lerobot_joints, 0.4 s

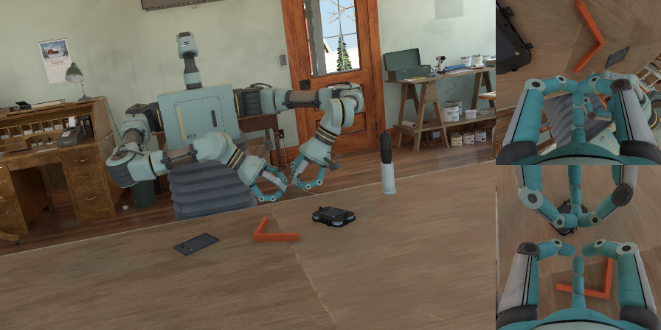R joints 74 8 -82 96 -131 59 -62, 491 204 874, 18 72 -67, 75 -55 -38, 12, tips 0 -14 132, 12 7 132, -12 7 132. L joints 85 54 -86 86 -87 95 -41, 499 242 888, -15 -57 -81, 78 -57 26, 0, tips 0 7 133, 7 -4 133, -7 -5 133. Torso joints 282. Base. Camera 1581 8 1247, -97 9 -24, 13 98 -15
{"right_j1.pos": 73.6, "right_j2.pos": 8.3, "right_j3.pos": -81.5, "right_j4.pos": 96.1, "right_j5.pos": -131.1, "right_j6.pos": 58.8, "right_j7.pos": -62.5, "right_grip.pos": 8, "right_thumb_x.pos": 0.0, "right_thumb_y.pos": -14.0, "right_thumb_z.pos": 132.5, "right_index_x.pos": 11.5, "right_index_y.pos": 7.2, "right_index_z.pos": 132.2, "right_middle_x.pos": -12.1, "right_middle_y.pos": 6.7, "right_middle_z.pos": 132.1, "left_j1.pos": 84.8, "left_j2.pos": 54.3, "left_j3.pos": -86.0, "left_j4.pos": 86.4, "left_j5.pos": -87.1, "left_j6.pos": 94.8, "left_j7.pos": -40.6, "left_grip.pos": 0, "left_thumb_x.pos": 0.0, "left_thumb_y.pos": 7.0, "left_thumb_z.pos": 133.2, "left_index_x.pos": 7.0, "left_index_y.pos": -4.4, "left_index_z.pos": 133.2, "left_middle_x.pos": -7.1, "left_middle_y.pos": -4.6, "left_middle_z.pos": 132.9, "t1.pos": 281.5, "forward.pos": 0.0, "left.pos": 0.0, "turn_left.pos": 0.0}

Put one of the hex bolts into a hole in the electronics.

{"right_j1.pos": 72.3, "right_j2.pos": 10.0, "right_j3.pos": -78.8, "right_j4.pos": 99.6, "right_j5.pos": -136.3, "right_j6.pos": 70.5, "right_j7.pos": -39.7, "right_grip.pos": 8, "right_thumb_x.pos": 0.0, "right_thumb_y.pos": -14.2, "right_thumb_z.pos": 132.5, "right_index_x.pos": 11.6, "right_index_y.pos": 7.3, "right_index_z.pos": 132.1, "right_middle_x.pos": -12.3, "right_middle_y.pos": 6.7, "right_middle_z.pos": 132.1, "left_j1.pos": 87.5, "left_j2.pos": 56.0, "left_j3.pos": -90.0, "left_j4.pos": 88.5, "left_j5.pos": -94.9, "left_j6.pos": 96.0, "left_j7.pos": -54.2, "left_grip.pos": 0, "left_thumb_x.pos": 0.0, "left_thumb_y.pos": 4.7, "left_thumb_z.pos": 130.9, "left_index_x.pos": 3.5, "left_index_y.pos": -2.3, "left_index_z.pos": 130.5, "left_middle_x.pos": -3.4, "left_middle_y.pos": -2.4, "left_middle_z.pos": 130.3, "t1.pos": 281.5, "forward.pos": 0.1, "left.pos": 0.0, "turn_left.pos": 0.0}
